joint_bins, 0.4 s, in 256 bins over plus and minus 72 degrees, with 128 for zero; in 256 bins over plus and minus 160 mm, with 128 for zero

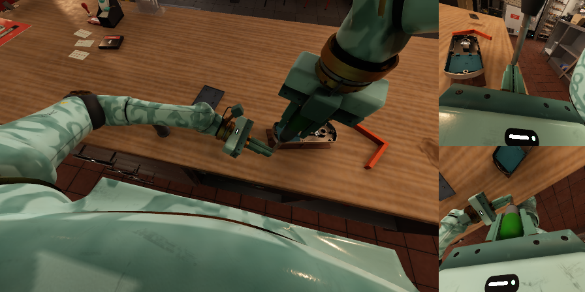R joints 118 33 -85 129 145 -112 -27, 359 -97 231, 0 0 -100, -33 -94 0, 35. L joints 67 33 -90 110 138 -26 106, 361 -86 86, -19 -96 -20, -98 20 0, 1. Torso joints 229. Base. Camera 174 13 479, 40 9 -91, 23 -97 0

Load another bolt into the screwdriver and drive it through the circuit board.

128 128 128 128 128 128 128 58 128 128 128 128 128 128 128 34 128 128 128 128
